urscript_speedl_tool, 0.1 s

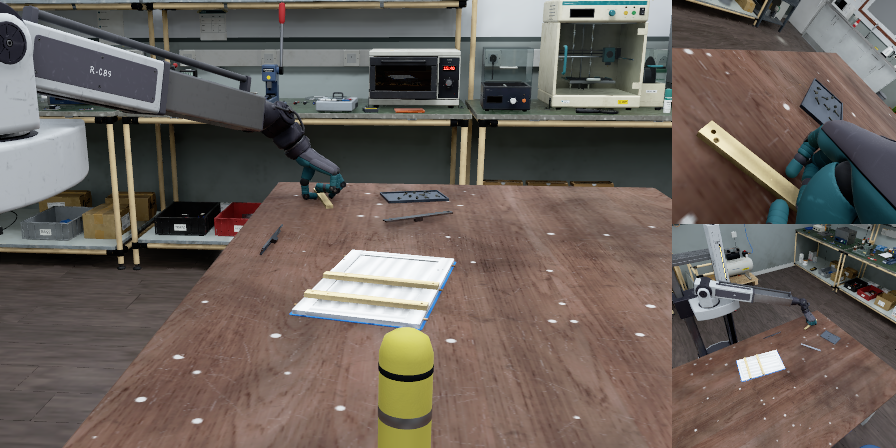R -33 409 1735, 0 100 0, 98 0 18, 10, tips 17 27 104, 18 68 105, 6 36 87, -8 32 78, -18 32 71. Base. Camera 1165, 0 26 97, 100 0 0

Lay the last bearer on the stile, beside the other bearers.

speedl(in_tool([0.000, 0.000, 0.000, 0.00, 0.00, 0.00]), a=5)
rq_move(239)
set_thumb([0.000, 0.025, 0.000])
set_index([0.005, -0.029, -0.007])
set_middle([0.000, 0.000, 0.000])
set_ring([0.000, 0.000, 0.000])
set_little([0.000, 0.000, 0.000])
set_base([0.000, 0.000, 0.00])
